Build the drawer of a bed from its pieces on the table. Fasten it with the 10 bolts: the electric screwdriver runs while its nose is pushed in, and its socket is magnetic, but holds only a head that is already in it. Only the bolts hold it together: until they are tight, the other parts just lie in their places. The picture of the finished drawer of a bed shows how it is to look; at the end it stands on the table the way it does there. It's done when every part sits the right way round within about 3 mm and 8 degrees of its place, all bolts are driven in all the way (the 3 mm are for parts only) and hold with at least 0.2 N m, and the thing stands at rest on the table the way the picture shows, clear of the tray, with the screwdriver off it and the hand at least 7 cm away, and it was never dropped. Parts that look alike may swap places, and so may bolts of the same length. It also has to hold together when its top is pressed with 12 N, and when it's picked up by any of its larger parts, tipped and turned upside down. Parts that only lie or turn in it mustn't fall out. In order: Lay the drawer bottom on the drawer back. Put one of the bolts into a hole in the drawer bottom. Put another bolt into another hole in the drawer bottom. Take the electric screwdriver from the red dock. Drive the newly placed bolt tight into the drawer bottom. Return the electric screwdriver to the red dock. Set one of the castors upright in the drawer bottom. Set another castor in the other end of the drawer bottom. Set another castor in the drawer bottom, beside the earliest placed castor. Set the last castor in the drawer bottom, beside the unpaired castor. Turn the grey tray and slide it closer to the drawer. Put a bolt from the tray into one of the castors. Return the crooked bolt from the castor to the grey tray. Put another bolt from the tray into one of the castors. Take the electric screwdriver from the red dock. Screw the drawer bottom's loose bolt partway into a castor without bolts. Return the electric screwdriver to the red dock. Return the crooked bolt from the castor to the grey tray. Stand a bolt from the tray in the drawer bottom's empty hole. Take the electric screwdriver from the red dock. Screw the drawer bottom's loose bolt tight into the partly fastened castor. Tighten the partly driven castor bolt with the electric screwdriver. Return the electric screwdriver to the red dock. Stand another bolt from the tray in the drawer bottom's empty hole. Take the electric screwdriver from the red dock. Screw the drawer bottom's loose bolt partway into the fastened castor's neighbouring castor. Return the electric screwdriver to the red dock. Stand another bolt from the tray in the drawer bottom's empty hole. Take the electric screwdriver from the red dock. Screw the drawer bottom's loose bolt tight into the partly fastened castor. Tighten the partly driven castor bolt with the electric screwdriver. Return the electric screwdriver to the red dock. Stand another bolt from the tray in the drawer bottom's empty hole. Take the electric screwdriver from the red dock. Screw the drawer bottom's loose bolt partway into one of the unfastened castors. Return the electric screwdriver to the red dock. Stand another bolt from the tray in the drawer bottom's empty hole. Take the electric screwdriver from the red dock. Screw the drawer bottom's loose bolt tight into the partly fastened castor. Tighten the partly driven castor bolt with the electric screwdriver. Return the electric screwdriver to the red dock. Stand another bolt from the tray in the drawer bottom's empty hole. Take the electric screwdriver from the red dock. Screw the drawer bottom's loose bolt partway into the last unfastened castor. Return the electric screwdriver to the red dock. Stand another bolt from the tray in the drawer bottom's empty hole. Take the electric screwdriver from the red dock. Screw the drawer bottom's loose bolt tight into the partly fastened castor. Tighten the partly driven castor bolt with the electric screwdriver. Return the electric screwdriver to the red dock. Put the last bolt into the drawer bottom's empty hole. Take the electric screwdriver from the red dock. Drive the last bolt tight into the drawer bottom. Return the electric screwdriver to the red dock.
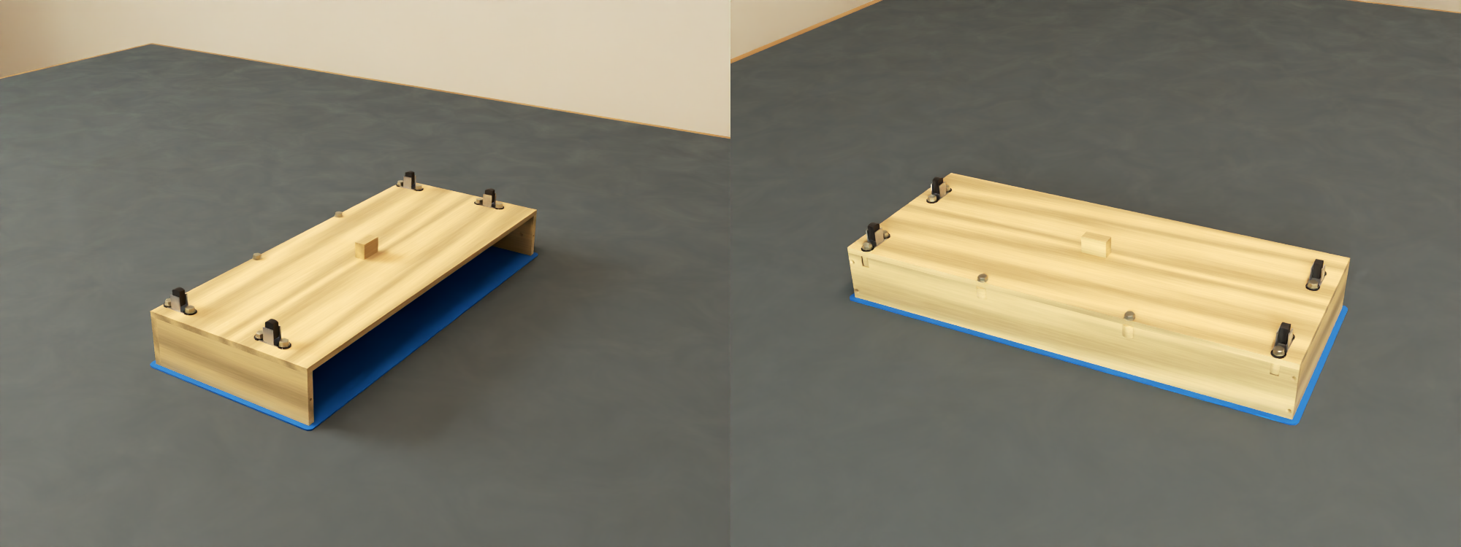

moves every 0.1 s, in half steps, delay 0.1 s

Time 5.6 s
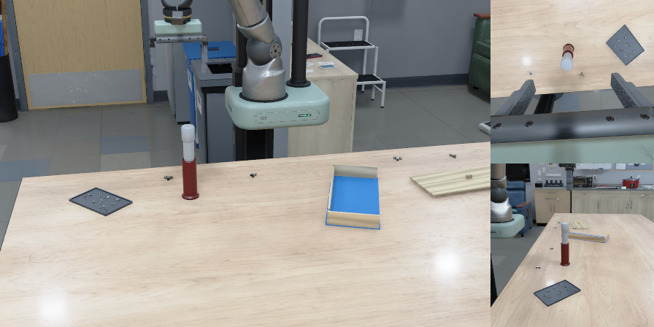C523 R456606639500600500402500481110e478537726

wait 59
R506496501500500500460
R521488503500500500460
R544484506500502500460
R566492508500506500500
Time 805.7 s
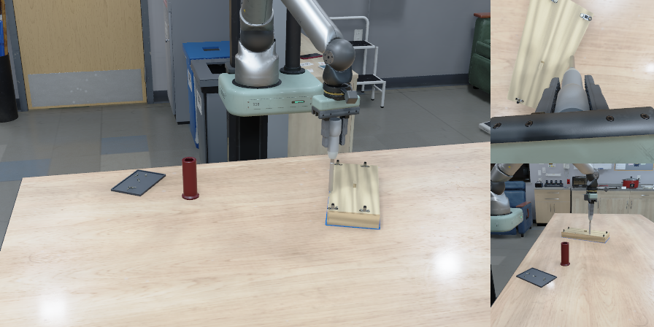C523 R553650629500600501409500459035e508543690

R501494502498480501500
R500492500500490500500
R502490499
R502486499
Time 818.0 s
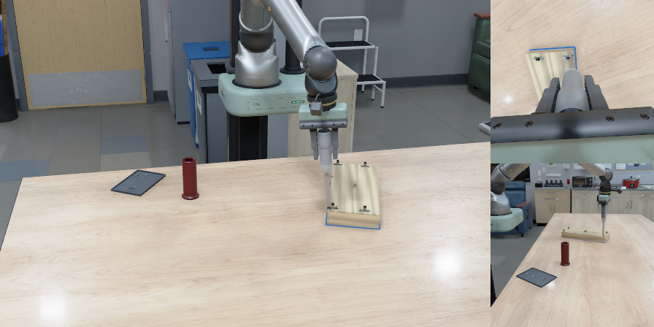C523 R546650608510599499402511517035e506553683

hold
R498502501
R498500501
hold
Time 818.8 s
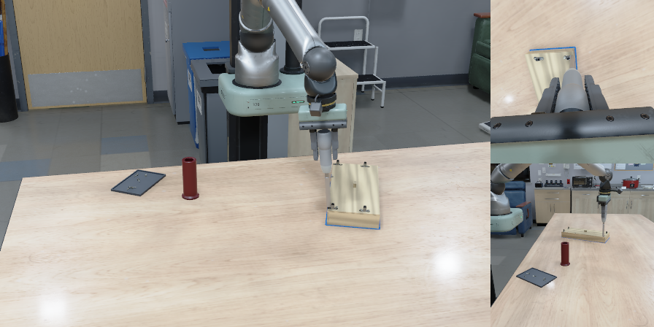C523 R546651608511599498402511517035e506553683

R500500500
R502500499
R503502497
R503502500
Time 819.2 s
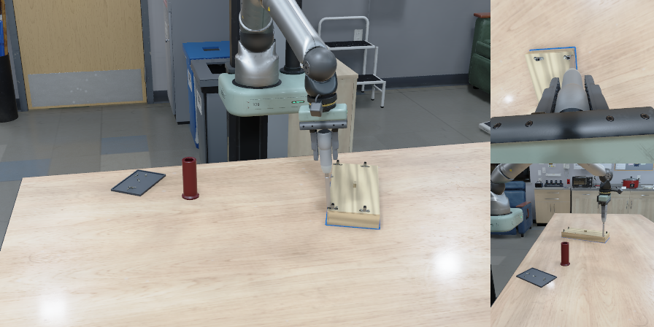C523 R546651607510599499402510517035e506553682

R501502504
R498502504
R496502501
R497502497
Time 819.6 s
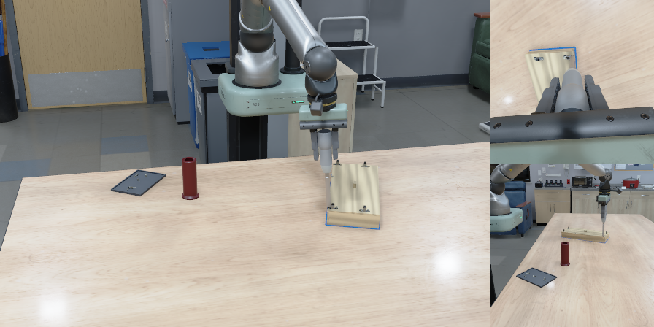C523 R546651608511599498402511517035e506553683

R502502496
hold
R500502500
R501502502500502503500
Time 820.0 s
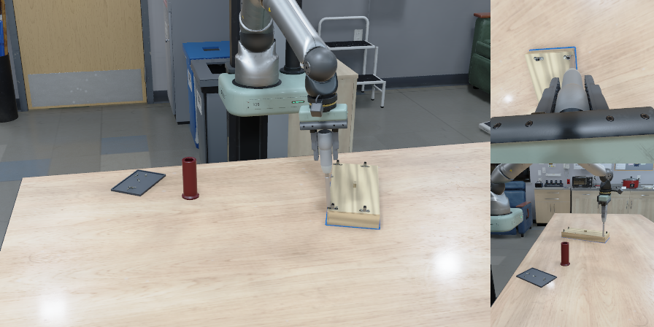C523 R546651607511599499402511517035e506553683

R506500498501502507500
R512500498502500512500
R513500497502498512500
R512500498502500512500
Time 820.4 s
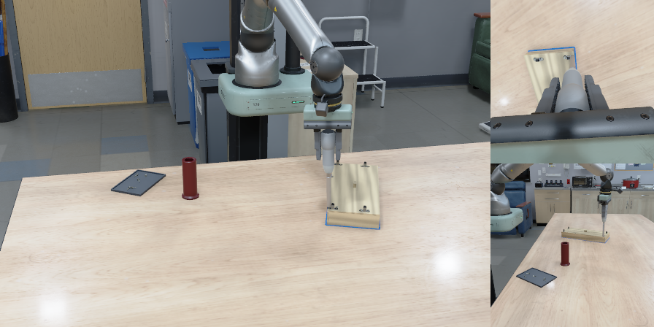C523 R548650607504600500402504517035e511554682

R509500498502500509500
R504502499
R502502499500500503500
hold
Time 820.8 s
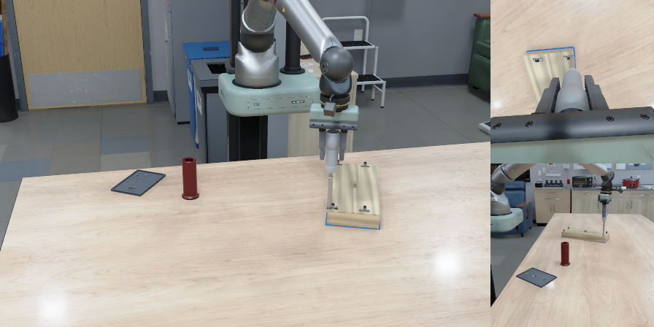C523 R549650607500600500402500517035e514555681

hold
hold
hold
hold
R494500499499500498500
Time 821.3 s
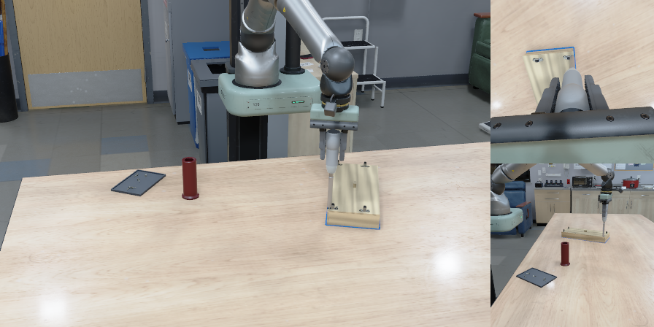C523 R549650607500600500402500517035e514556681

R487498500499500493500
R483496501498500488500
R481496502497500487500
R485496504497500490500
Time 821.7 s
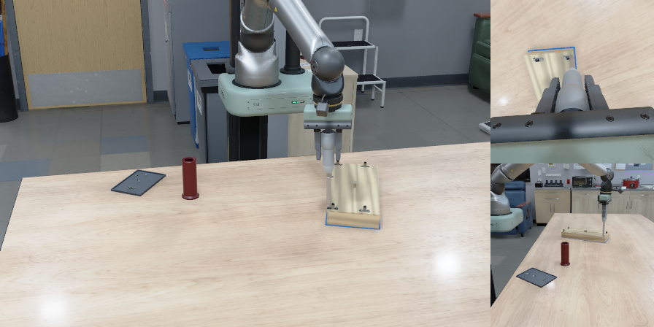C523 R546650607509600499402509517035e508554682

R491496502
hold
R500500500
R500502500
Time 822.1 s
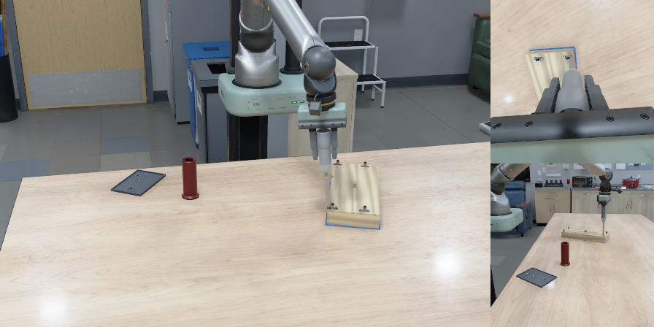C523 R545650607511599498402511517035e506553683

R500502500
R500502500
hold
hold
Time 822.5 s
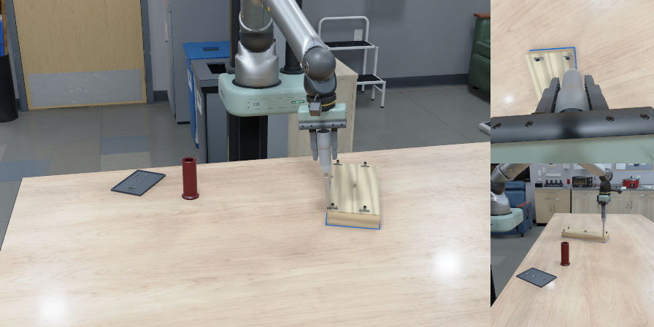C523 R545650607511599498402511517035e506553683

hold
hold
hold
hold
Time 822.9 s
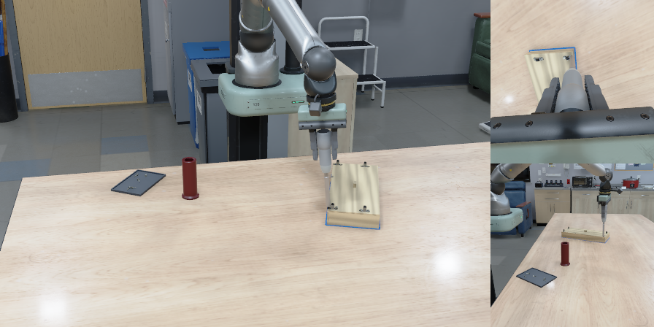C523 R545650607511599498402511517035e506553683

hold
R503502500
R504502499
R506502501
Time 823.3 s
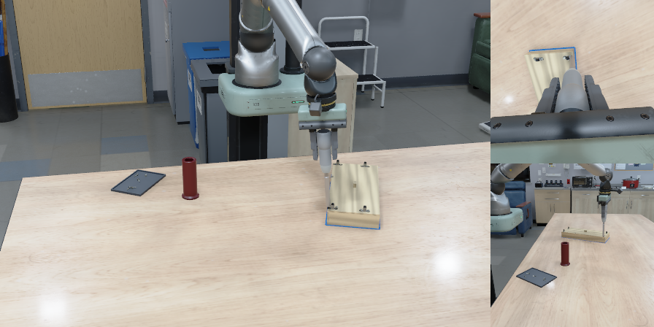C523 R546650607510599498402511517035e506553683

R501502504
R498500504
R495500504
R497500500
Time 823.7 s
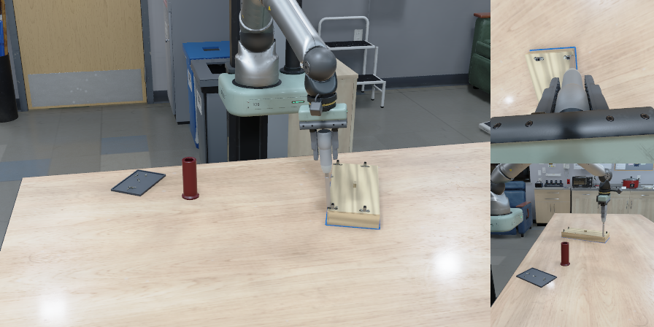C523 R546651608511599498402511517035e506552683

R502500496
R503500497
hold
R503500500501500502500
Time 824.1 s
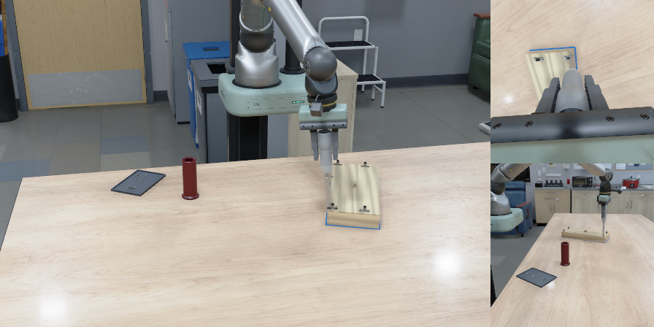C523 R546651608510599498402511517035e507553683

R506500501502500506500
R512500498502500509500
R514500499502500512500
R514500499502500512500
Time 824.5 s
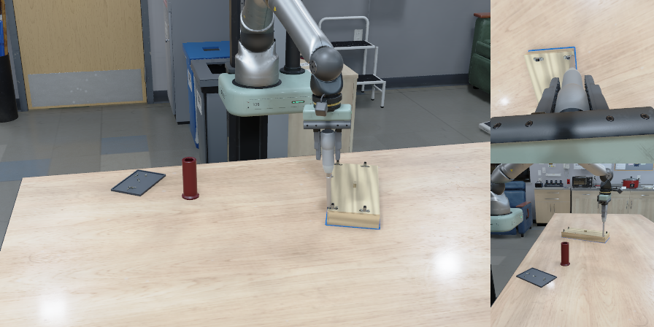C523 R548650607504600499402504517035e511554682

R512500498502500509500
R507500499502500506500
hold
R498500501
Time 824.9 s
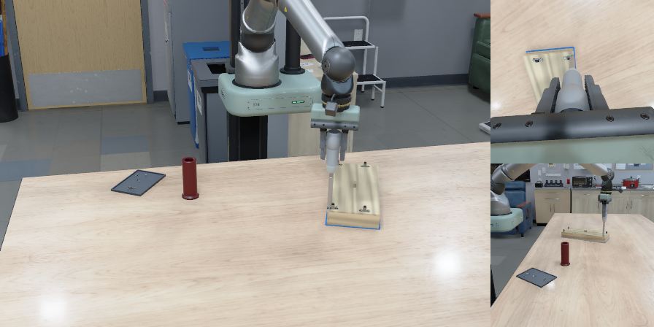C523 R550650607499600500402499517035e515555682

hold
hold
hold
hold
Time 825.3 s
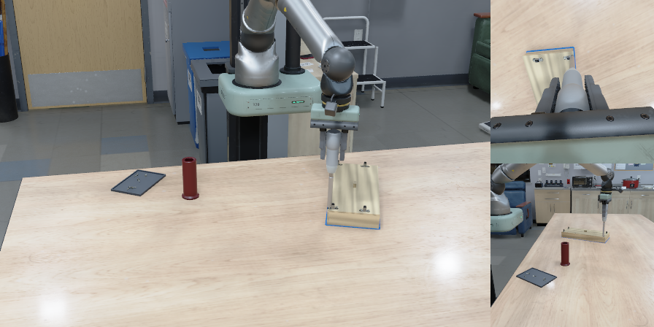C523 R549650607500600500402500517035e514555682

hold
R500502500
R500506500
hold
R498506501
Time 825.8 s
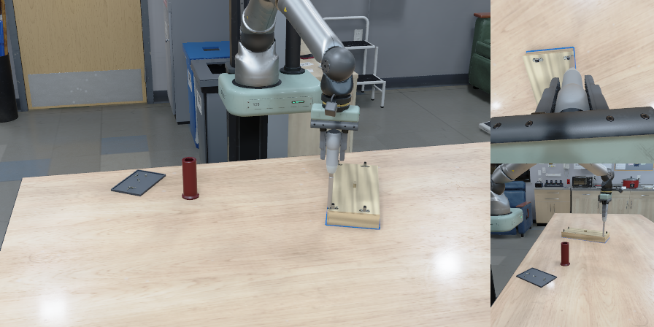C523 R550651607500600500402500517035e515555681

R498508501
hold
R500508500
hold
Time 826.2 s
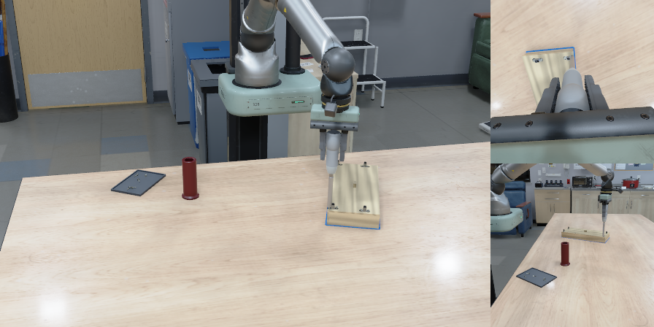C523 R549651607500600500402500517035e515556681

hold
hold
hold
R500508500
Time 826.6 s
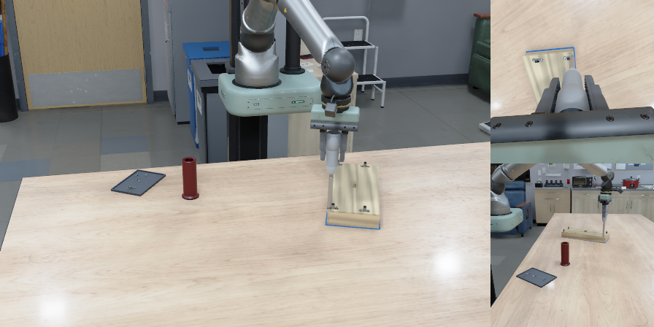C523 R549651607500600500402500517035e515556681

hold
hold
hold
hold
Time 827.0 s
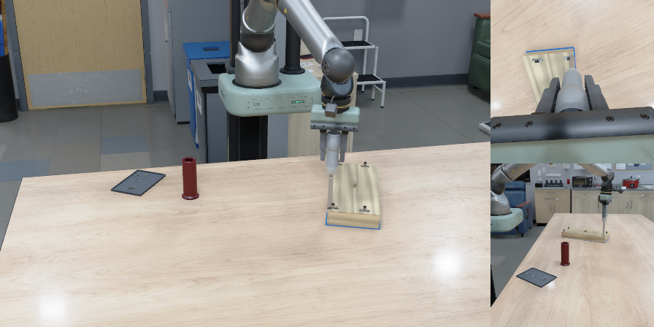C523 R550651607500600500402500517035e515556681

hold
hold
R498508501
hold
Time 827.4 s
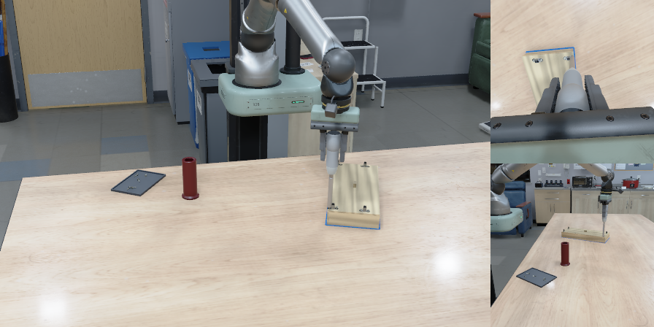C523 R550651607500600500402500517035e515556681

hold
hold
hold
hold
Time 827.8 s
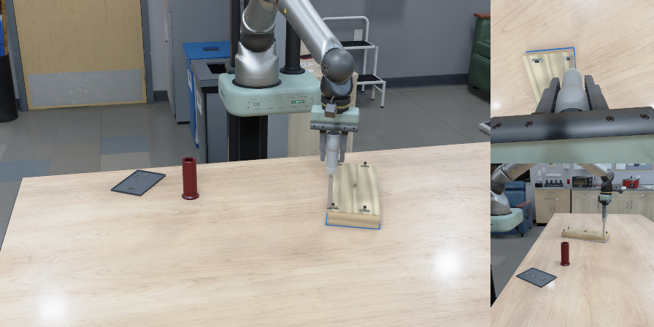C523 R549651607500600500402500517035e515556681

hold
hold
R500508500
hold
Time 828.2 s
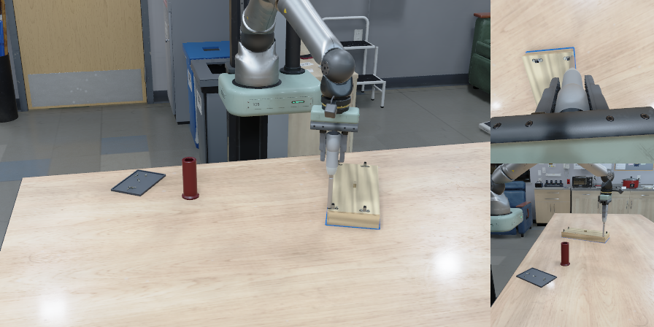C523 R549652607500600500402500517035e515556681

hold
hold
hold
R500508500
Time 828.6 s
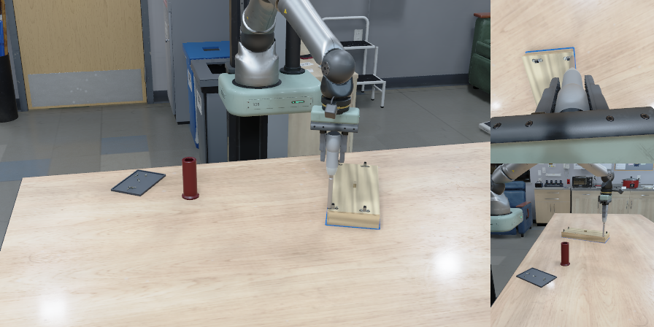C523 R550652607500600500402500517035e515556681

hold
hold
hold
R500508500
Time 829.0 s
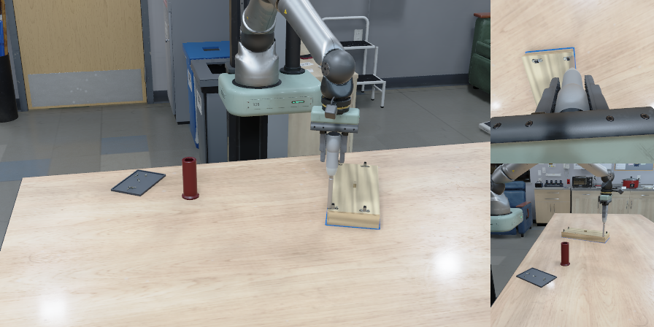C523 R550652607500600500402500517035e515556681

hold
hold
hold
hold
